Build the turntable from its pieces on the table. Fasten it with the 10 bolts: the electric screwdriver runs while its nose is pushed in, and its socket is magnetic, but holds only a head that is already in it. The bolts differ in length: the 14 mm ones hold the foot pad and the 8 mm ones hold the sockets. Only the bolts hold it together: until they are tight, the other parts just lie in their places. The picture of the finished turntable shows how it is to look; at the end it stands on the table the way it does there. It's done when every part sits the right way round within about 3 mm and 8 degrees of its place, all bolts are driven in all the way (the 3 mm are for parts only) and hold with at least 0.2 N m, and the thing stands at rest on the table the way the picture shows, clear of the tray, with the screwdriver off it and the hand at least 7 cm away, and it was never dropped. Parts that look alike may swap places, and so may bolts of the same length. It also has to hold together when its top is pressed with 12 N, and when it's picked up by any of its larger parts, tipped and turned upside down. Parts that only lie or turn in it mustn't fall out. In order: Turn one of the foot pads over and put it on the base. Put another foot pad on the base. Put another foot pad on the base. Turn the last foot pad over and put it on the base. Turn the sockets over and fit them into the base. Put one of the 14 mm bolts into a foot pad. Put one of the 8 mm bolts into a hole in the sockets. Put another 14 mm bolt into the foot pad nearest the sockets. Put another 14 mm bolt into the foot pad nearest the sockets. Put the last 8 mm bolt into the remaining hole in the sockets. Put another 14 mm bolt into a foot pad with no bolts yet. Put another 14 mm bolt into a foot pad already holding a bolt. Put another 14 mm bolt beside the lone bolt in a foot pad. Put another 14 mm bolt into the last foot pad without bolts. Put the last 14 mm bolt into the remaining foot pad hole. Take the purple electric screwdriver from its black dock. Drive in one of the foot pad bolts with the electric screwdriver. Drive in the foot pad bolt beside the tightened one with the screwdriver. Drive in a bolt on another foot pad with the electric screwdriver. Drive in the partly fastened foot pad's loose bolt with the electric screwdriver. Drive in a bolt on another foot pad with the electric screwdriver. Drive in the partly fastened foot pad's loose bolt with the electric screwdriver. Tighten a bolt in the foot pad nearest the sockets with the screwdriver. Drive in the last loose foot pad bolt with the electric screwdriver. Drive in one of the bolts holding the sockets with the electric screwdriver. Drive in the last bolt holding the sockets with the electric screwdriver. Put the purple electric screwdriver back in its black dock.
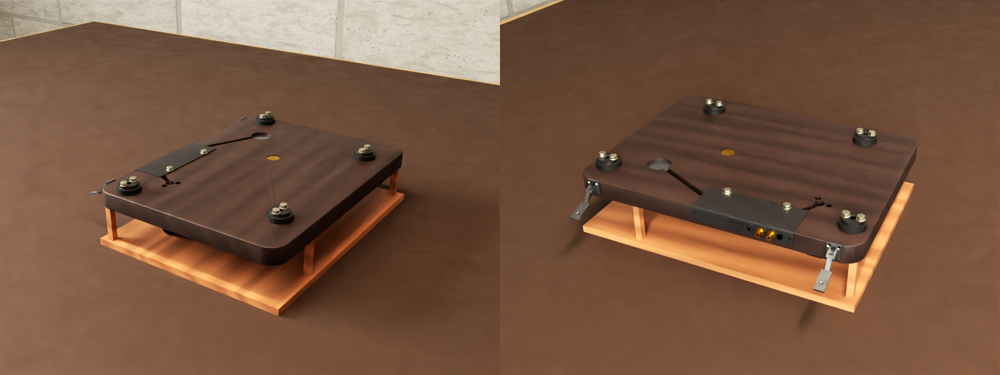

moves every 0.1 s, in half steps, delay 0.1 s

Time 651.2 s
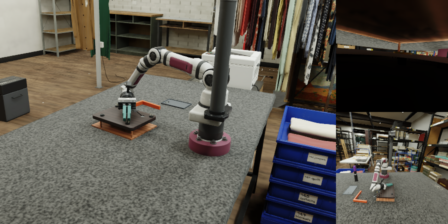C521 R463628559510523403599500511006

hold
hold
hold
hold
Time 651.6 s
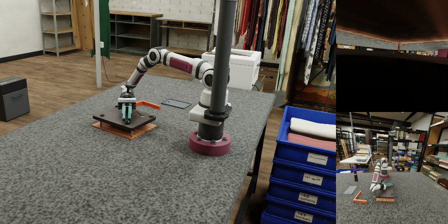C521 R463628559510523403599500511012

hold
hold
hold
hold
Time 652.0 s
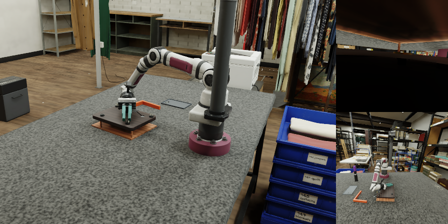C521 R463628559510523403599500511012

hold
hold
hold
hold
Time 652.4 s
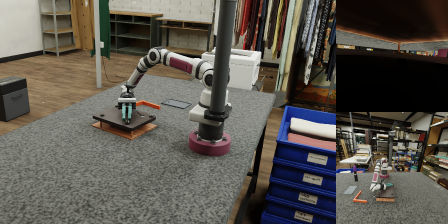C521 R463628559510523403599500511012

hold
hold
hold
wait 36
R500496500
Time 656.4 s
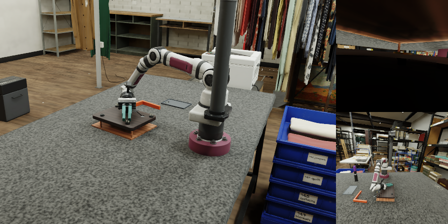C521 R463628559510523403599500511012

R503490504
R503482508503500504500
R503474520508500509500
R508470539515498518500
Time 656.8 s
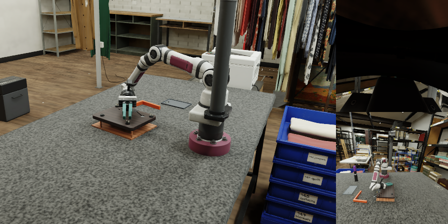C521 R463624561510526404599503511012

R514472561525496526503
R517476582533496531500
R522482596538494534500
R525488603540490534495
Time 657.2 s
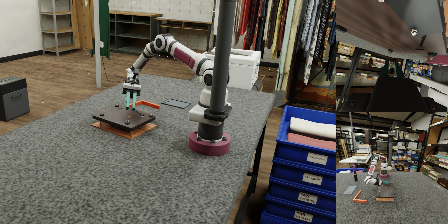C521 R467619577504548412596521516015

R527492605542488532500
R529496605541488530500
R529500605543486526500
R531504604542486522500
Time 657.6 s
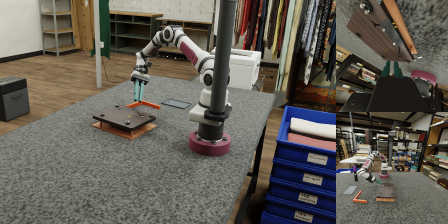C521 R473618599497571430588535532010

R531508604540484520500
R533512606539484516500
R535514604536482512500
R537518601536482510500
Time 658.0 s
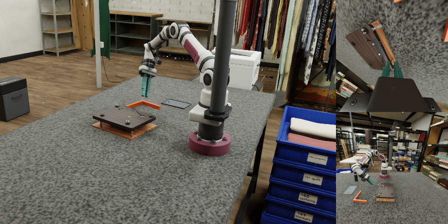C521 R480620620494587450579534551010

R539522601536482508500
R541524601535482506500
R541526601533482505500
R542532597531482501500
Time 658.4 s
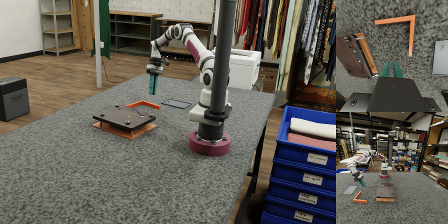C521 R488624641494596471570525567010

R544538594530482499500
R544540594530480499500
R543542592528482498500
R539544581526484498500
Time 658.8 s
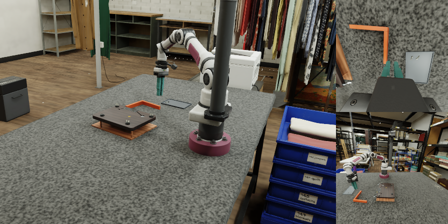C521 R497632660498599489560510579010

R533546564522486496500
R523544545516490497500
R514536526510494498500
R506526513
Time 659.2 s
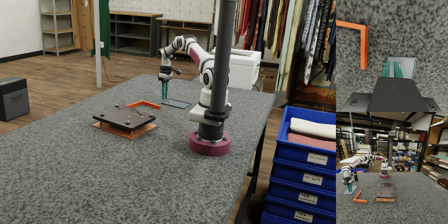C521 R503640670499600499554501584010

R501516504
hold
hold
hold
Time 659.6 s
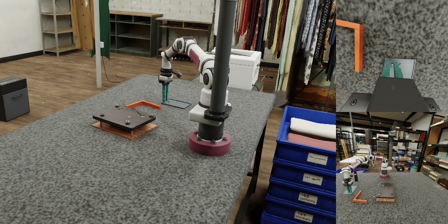C521 R503642670500600500554500584010

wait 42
R500502502
R502506502
R502510502
R500512500
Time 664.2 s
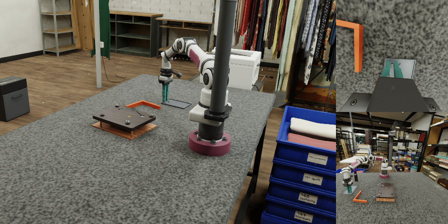C521 R503643670500600500554500584010

R500512500
R500508500
R500504502
R500502502500500500497
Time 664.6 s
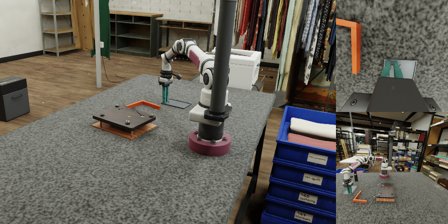C521 R503645670500600500554500584010

R500502500500500500508
R500502500500500500497
hold
hold
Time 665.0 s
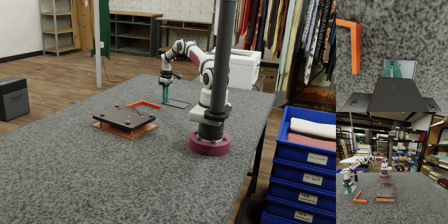C521 R503645670500600500554500584007

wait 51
R500498500
R500494500
R502488500500494500500
R504482499500484500500
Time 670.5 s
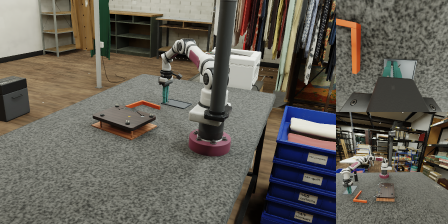C521 R503644670500600500554500584006

R508480497500470500500
R514480496500454500500
R518482497500440500500
R520486497500430500500
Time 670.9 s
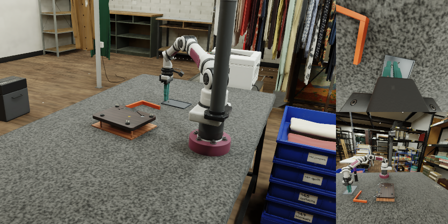C521 R505640670499600500530500595006

R520492497502428500500
R522500496502426498500
R522508496500428498500
R521514495498432498500
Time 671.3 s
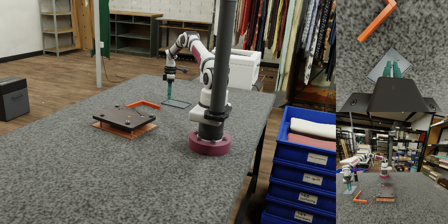C521 R509639669499600501484499599006

R517516495500444500500
R512520498500458500500
R506520499500474500500
R502516500500488500500
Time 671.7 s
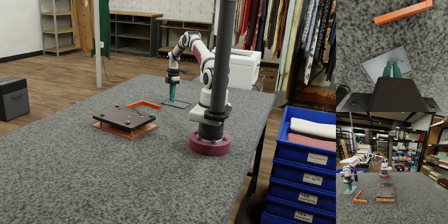C521 R512643668500600500444500583006

R500510500500496500500
R500506500
hold
hold
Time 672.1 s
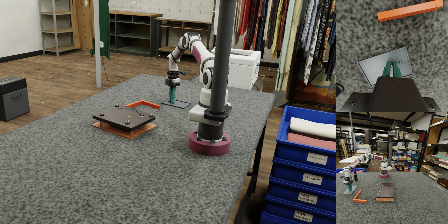C521 R513645668500600500441500581006

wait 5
R500500500500500500506
hold
hold
hold
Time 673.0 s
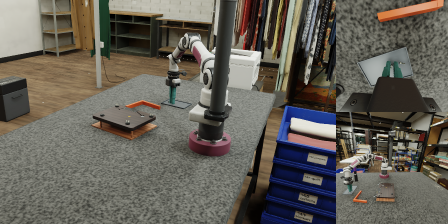C521 R513645668500600500441500581012

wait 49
R500496500
R500490500500500498500
R502484502501500492500
R502478502503502481500
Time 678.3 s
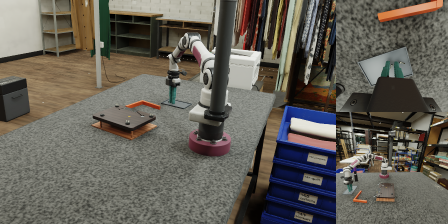C521 R513643668501600500441501581012

R502478502506504465500
R504480501510508452500
R507484503519512444500
R507490503527514441500
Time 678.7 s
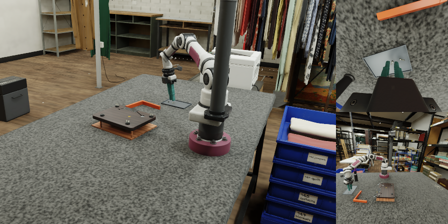C521 R513639669527596505446511583012

R505498503533516440500
R505504503537514443500
R505508503540512449500
R504510501536508460500
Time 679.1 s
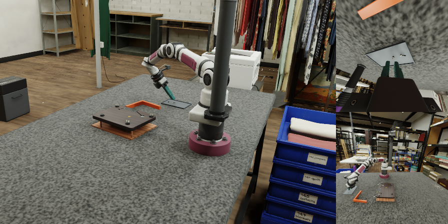C521 R514639670564574521460509591012

R502512500526506475500
R502510500514502488500
hold
R500502500502500498500
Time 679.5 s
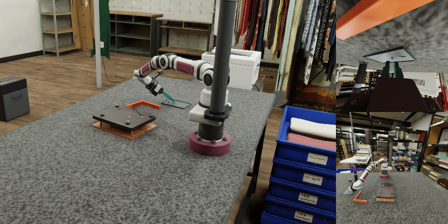C521 R515641670575560529464501593012

hold
hold
hold
hold
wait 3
